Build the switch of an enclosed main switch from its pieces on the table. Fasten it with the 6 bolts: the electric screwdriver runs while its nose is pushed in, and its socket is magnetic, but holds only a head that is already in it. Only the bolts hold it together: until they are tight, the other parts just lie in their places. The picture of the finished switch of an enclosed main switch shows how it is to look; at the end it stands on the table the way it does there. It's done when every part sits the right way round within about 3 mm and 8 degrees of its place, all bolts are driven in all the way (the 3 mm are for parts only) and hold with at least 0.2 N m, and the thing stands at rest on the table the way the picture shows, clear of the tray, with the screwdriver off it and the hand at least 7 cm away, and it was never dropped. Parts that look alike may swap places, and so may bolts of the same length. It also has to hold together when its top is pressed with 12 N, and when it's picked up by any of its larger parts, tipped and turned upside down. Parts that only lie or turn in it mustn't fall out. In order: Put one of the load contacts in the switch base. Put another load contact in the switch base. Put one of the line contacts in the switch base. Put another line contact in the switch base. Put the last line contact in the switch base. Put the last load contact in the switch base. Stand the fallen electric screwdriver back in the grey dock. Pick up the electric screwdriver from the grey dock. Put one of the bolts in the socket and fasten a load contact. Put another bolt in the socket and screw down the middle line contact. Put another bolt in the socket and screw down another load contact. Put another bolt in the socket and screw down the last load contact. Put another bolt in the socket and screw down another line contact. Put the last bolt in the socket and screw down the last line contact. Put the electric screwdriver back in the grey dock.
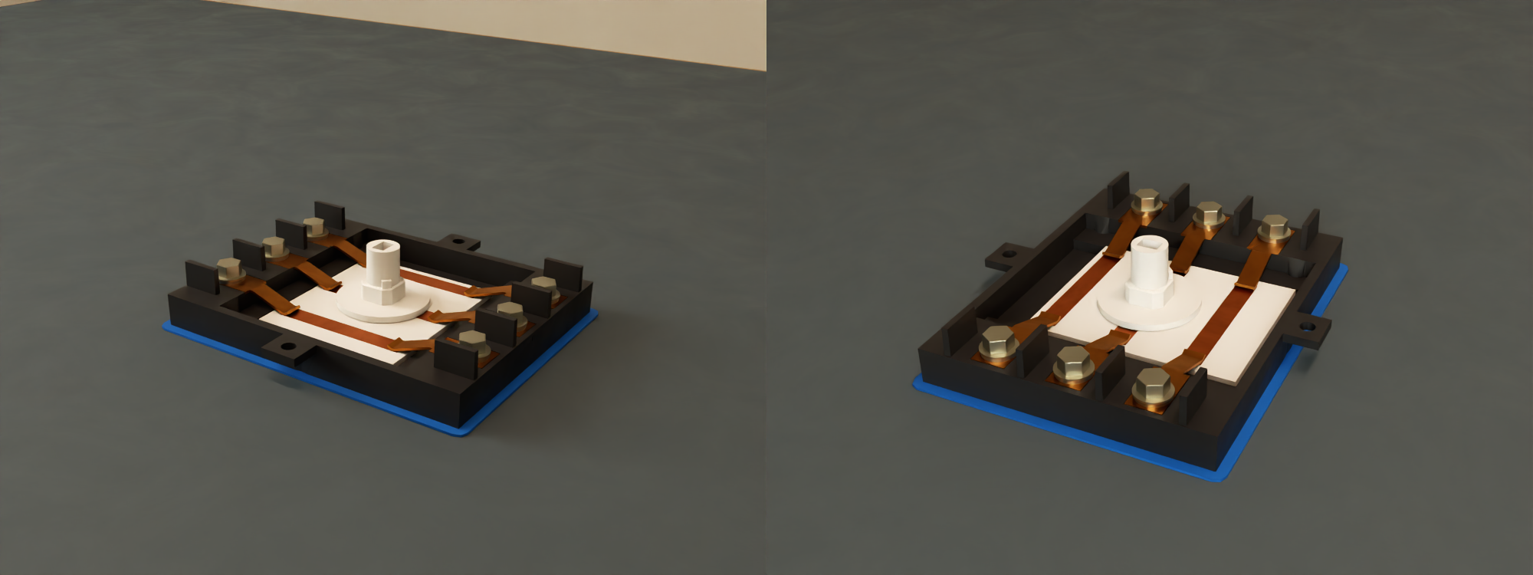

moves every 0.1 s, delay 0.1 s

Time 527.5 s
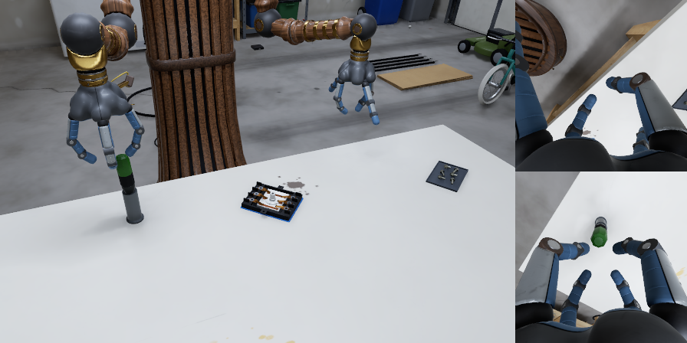C534 R414626459500600501536501407066t500458679i543500679m500543679r457500679e399581559 L587652581500600500593500536033t500526679i646500657m500474679r356500659e513596653

R501502509499491499500
R503504515499485499500
R505507519499482499500
R505513517499484498500
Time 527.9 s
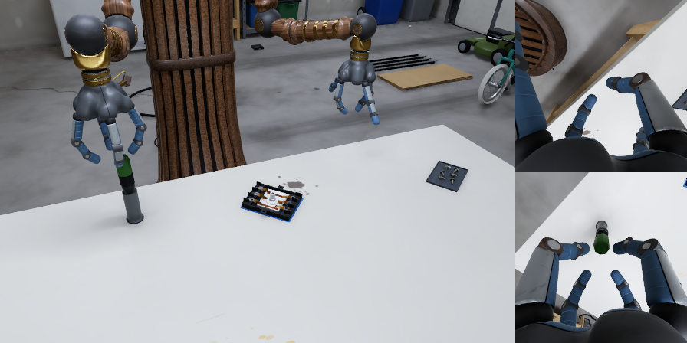C534 R415628465502600499555498416066t500458679i543500679m500543679r457500679e397584565 L587652581500600500593500536033t500526679i646500657m500474679r356500659e513596653

R503520511499488499500
R501527506
R501530502500498500500
R501531500
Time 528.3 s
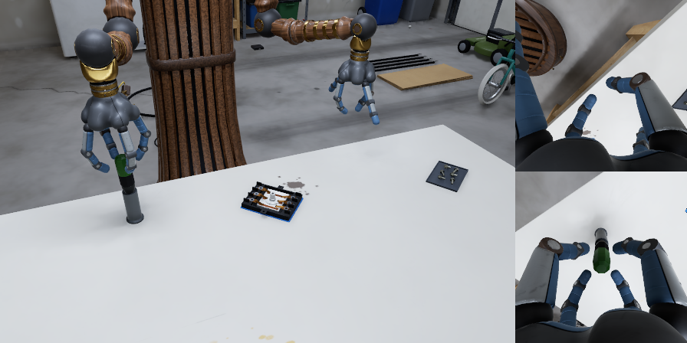C534 R416639468503600499564498423066t500458679i543500679m500543679r457500679e397586570 L587652581500600500593500536033t500526679i646500657m500474679r356500659e513596653

R501529500
R501523501499501499500
R501516501
R500509501499500500500
